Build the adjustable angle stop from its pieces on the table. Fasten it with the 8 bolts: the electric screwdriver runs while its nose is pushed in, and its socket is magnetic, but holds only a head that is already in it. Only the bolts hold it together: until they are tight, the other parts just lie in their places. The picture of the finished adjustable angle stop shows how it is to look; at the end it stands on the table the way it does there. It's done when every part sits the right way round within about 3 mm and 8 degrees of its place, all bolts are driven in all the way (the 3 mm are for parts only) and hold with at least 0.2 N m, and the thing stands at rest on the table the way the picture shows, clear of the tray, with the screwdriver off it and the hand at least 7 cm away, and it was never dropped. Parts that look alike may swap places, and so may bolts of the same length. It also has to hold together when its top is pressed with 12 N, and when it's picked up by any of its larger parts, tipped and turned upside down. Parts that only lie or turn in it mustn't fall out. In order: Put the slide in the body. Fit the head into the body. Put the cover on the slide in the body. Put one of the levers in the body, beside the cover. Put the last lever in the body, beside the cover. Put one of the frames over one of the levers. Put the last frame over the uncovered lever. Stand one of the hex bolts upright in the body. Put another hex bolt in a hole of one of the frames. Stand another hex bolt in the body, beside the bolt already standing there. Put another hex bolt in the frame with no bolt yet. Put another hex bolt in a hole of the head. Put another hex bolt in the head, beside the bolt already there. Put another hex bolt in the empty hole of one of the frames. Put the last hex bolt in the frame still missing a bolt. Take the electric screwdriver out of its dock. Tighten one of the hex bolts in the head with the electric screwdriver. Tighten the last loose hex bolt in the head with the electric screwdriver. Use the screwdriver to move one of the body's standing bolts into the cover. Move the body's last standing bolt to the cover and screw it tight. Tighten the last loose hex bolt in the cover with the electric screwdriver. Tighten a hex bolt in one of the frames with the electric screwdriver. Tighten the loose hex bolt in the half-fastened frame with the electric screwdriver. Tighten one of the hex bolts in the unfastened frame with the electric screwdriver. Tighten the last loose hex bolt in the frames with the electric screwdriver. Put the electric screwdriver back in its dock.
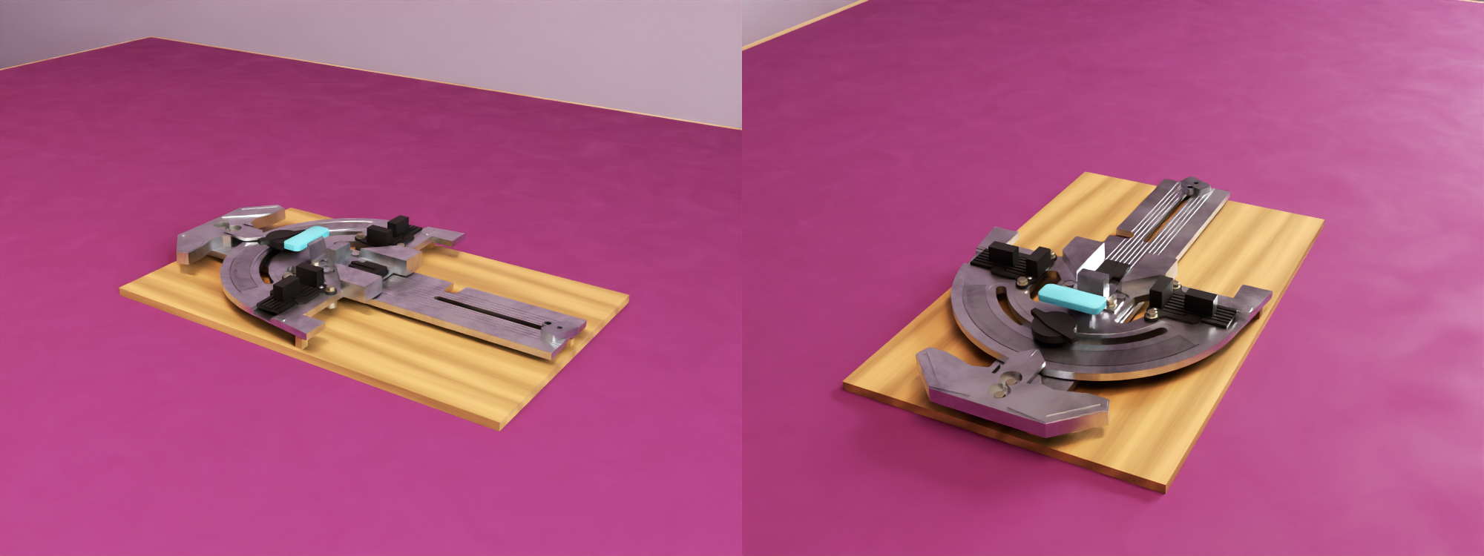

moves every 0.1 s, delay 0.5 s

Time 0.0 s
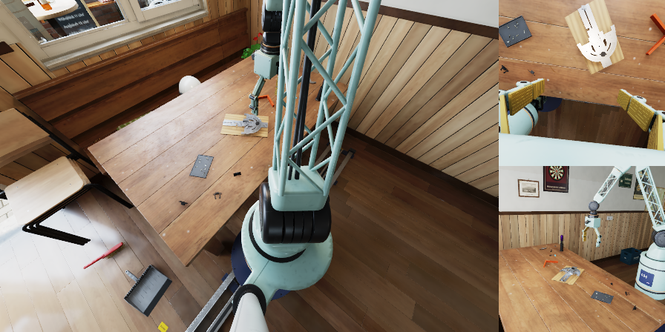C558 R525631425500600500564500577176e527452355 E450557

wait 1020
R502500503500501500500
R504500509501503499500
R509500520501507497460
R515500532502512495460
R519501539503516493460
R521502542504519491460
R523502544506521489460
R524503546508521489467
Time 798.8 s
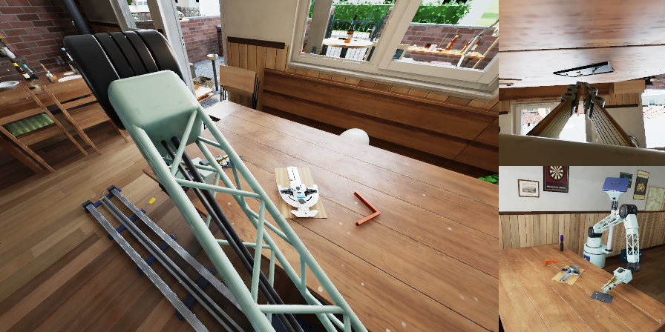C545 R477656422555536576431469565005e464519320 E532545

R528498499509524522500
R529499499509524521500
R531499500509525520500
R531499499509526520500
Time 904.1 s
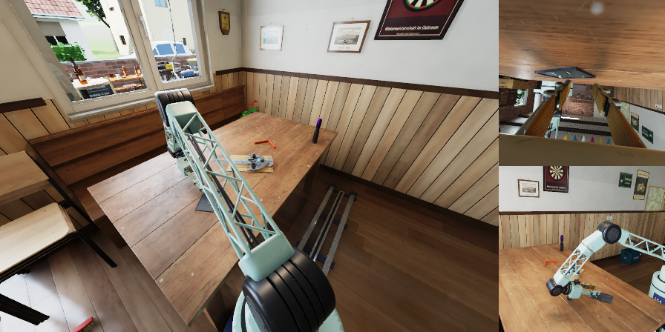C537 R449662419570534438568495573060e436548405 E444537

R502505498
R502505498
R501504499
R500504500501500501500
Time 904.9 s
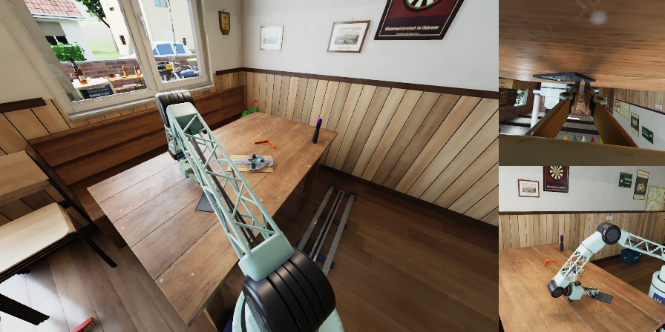C537 R451666418570534438568495573012e436550406 E444537

hold
R500502500
hold
hold
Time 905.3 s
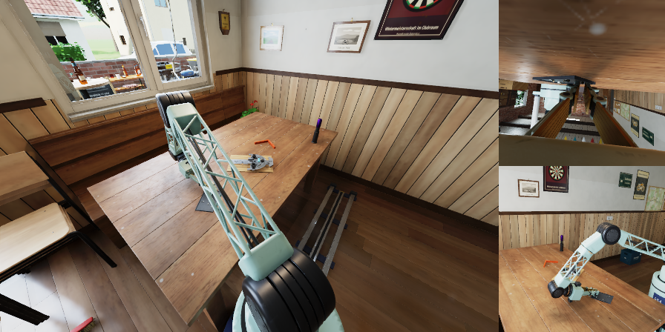C537 R451667418570534438568495573012e436550406 E444537

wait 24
R500502500500500500488
hold
R500501500
hold
hold
hold
hold
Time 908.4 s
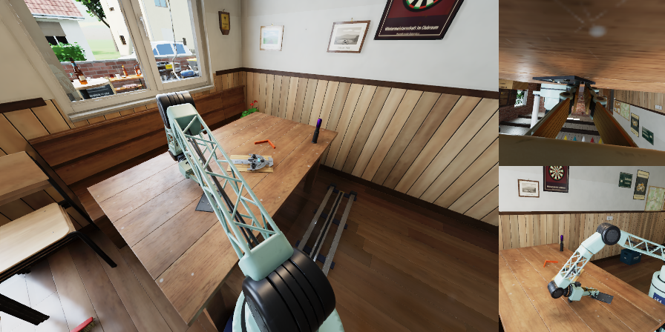C537 R451667418570534437568495573006e436551406 E444537

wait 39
R500500500
R500495500
R501489501501500501500
R503480507508502504500
R506473515516506507500
R512473523522510510500
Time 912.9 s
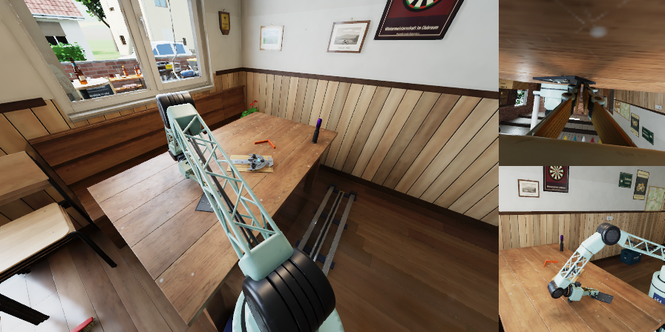C537 R451667418570534437568495573005e436550406 E444537

R517478531525512512500
R519482537526514512500
R519485542528516512500
R520489544528517511500
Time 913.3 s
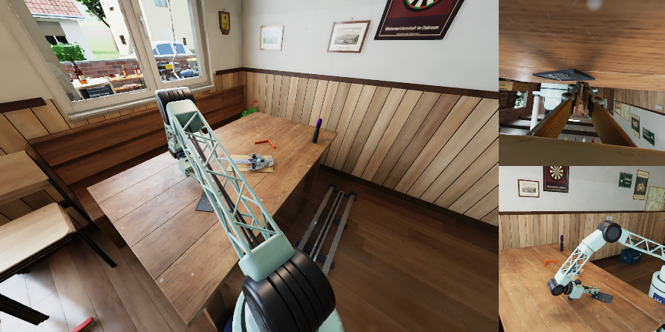C537 R452659421567544440570490570005e441538403 E444537

R522491544528518510500
R523495544527518510500
R524497545527519510500
R524501546525520509500
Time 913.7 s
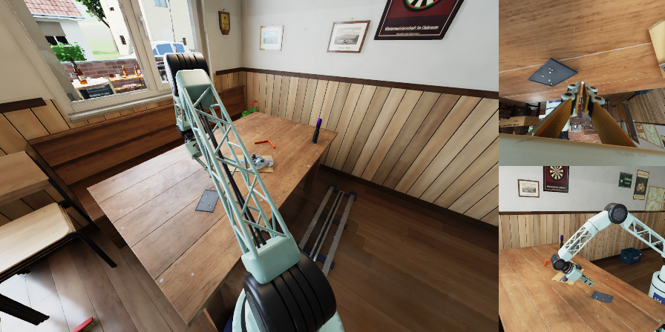C537 R460652436545574450586480547005e462512399 E444537

R523504546524520508500
R522509546523520508500
R522513544522519508500
R520517538518517507500
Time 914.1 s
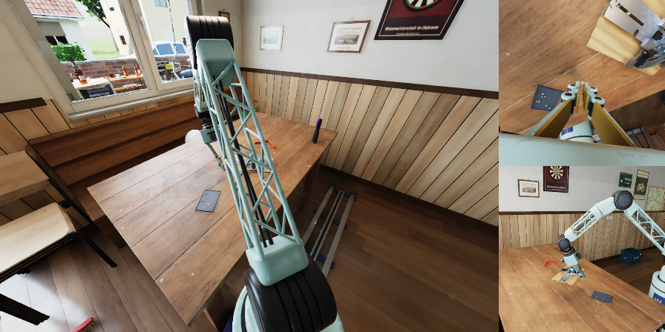C537 R468649454525592469596480517005e482496394 E444537

R516519530514513505500
R510517520510509503500
R506513512506506502500
R503508506503503500500
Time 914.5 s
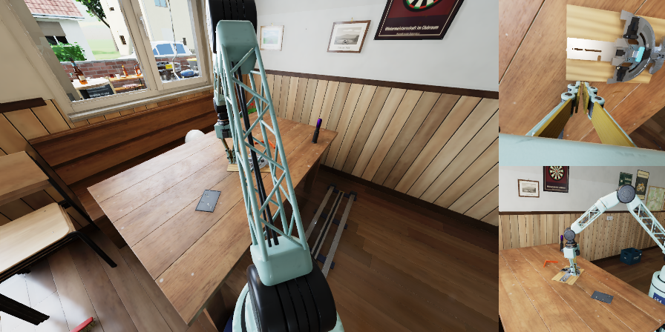C537 R480653476506600497597494478005e496490393 E444537

hold
R499501500501500500500
hold
hold
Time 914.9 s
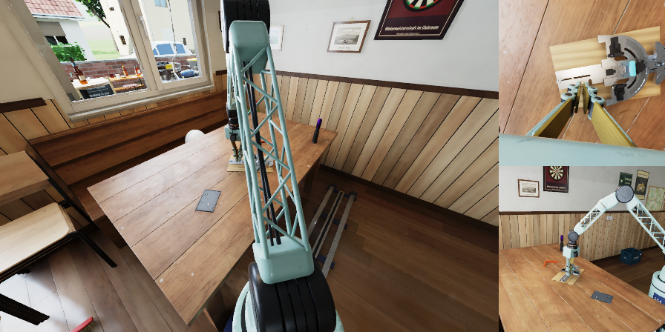C537 R485659486500599510593503463005e501492395 E444537

R500501500
hold
hold
hold
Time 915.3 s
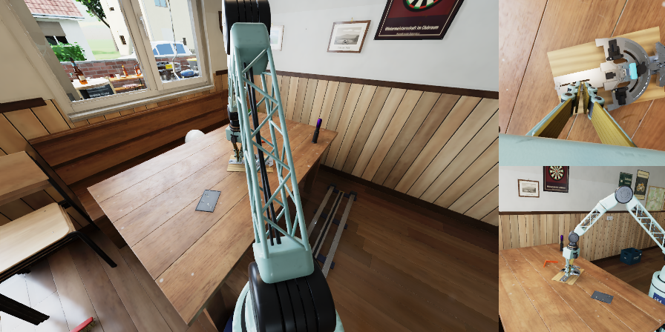C537 R485660487500599513592505462005e501492395 E444537

hold
hold
hold
hold
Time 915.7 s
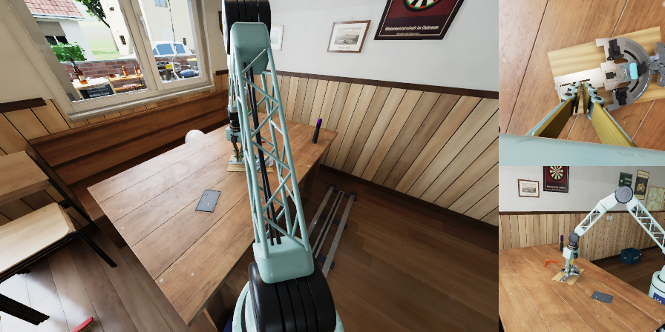C537 R485660487500599512592505462005e501492395 E444537

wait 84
R501501501
R501503502500500499500
R501504501
R500504500
R500502500500500500500
hold
hold
hold
hold
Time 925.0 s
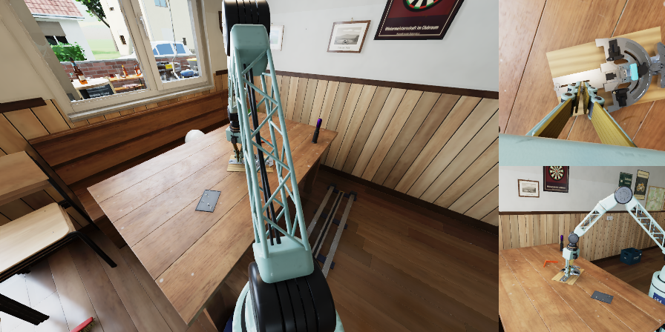C537 R485662487501599512592504462005e500493396 E444537

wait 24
R500502500
hold
R500503500
R500502500
R500503500
hold
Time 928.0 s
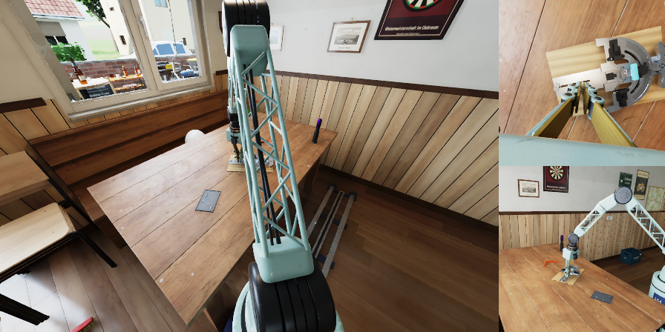C537 R485662487501599512592504462005e500493397 E444537

hold
hold
hold
hold
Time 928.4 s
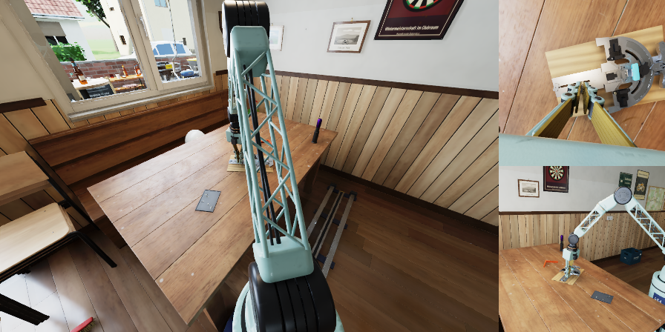C537 R485663487501599512592504462005e500494397 E444537

hold
hold
hold
hold
R500500500500500500514
R500500500500500500505
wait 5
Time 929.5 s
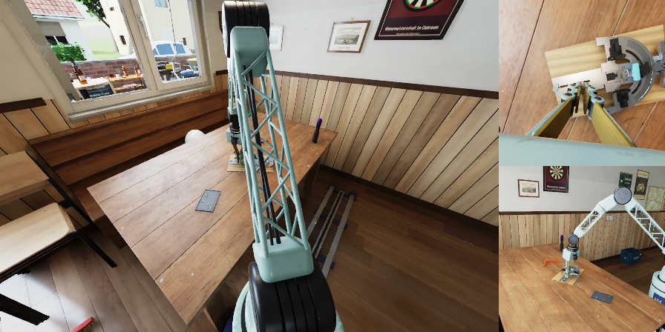C537 R485663487501599512592504462014e500494397 E444537

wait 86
R500498500
R500491499
R497483493498498500540
R492477481493494498540
R486478469489491497540
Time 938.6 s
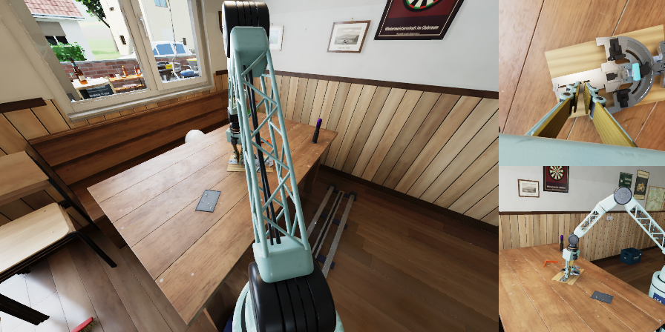C537 R485663487501599512592504462011e500494397 E444537

R481483459485488496540
R479488454482487496534
R477491452480487497500
R477493451479487497500
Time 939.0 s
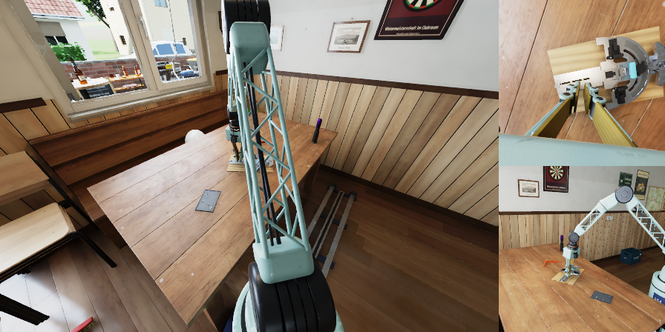C537 R484657484501600508594502466012e500490394 E444537

R476496451478487497500
R476499451477487497500
R478501452476487497500
R478503452475487497500
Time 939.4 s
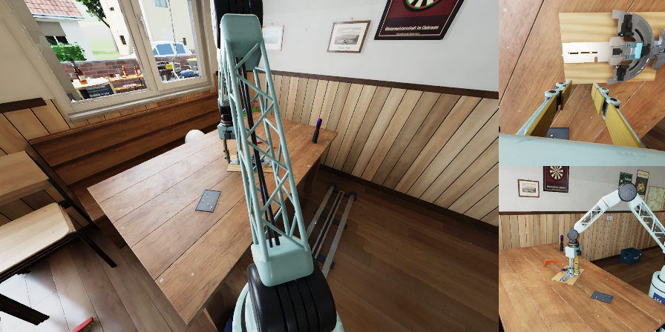C537 R474650462508598484599490487060e493488390 E444537

R478505452474487496500
R478506451472487496500
R479509450471488496500
R481512450470489495500
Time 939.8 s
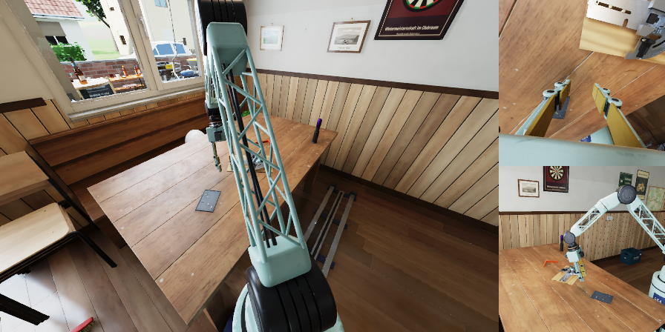C537 R465649444517591462599485508060e482494393 E444537

R481515452470489495500
R482518458471490495500
R485518466476493495500
R489517476481496495500
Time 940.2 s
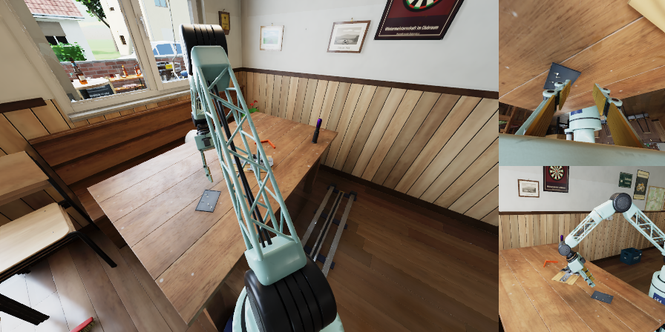C537 R456652422532571437594487533060e466509399 E444537

R492513484487498497500
R495510491492499498500
R498504496
hold
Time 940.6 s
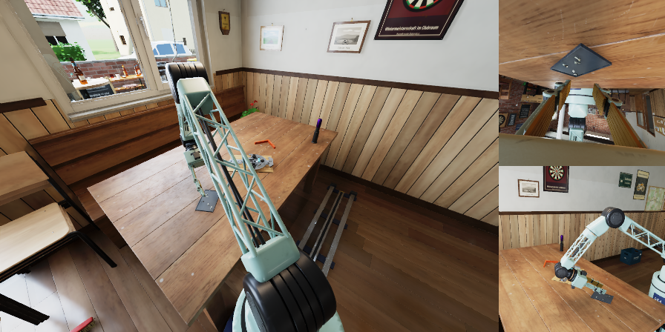C537 R449658404547541422587496550060e448533405 E444537

hold
hold
hold
hold
